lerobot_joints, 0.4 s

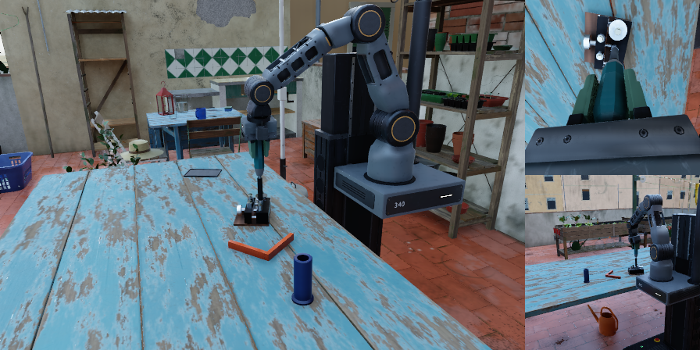R joints 98 16 109 -12 55 -87, -32 -408 980, -17 2 -98, 7 100 1, 29. Torso joints 472. Base. Camera 1003 -742 1277, -90 30 -32, 32 95 -3
{"j1.pos": 98.2, "j2.pos": 15.8, "j3.pos": 109.1, "j4.pos": -12.1, "j5.pos": 55.1, "j6.pos": -87.0, "grip.pos": 31, "t1.pos": 472.3, "forward.pos": 0.0, "left.pos": 0.0, "turn_left.pos": 0.0}

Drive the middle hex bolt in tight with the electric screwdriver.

{"j1.pos": 98.2, "j2.pos": 16.3, "j3.pos": 109.4, "j4.pos": -12.3, "j5.pos": 54.4, "j6.pos": -86.4, "grip.pos": 0, "t1.pos": 471.9, "forward.pos": 0.0, "left.pos": 0.0, "turn_left.pos": 0.0}
